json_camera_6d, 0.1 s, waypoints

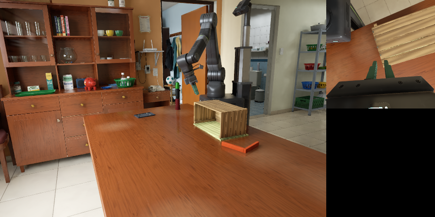R 219 -106 1404, 40 87 31, 12 28 -95, 20. Base. Camera 1210, -3 -97 -23
{"arm": {"position": [0.219, -0.106, 1.404], "rotation": [0.911, -0.413, -0.007, 0.120, 0.281, -0.952], "gripper": 0.020}, "base": [0.000, 0.000, 0.000]}

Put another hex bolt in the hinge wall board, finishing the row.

{"arm": {"position": [0.191, -0.097, 1.403], "rotation": [0.887, -0.367, -0.281, -0.143, 0.360, -0.922], "gripper": 0.020}, "base": [0.000, 0.000, 0.000]}
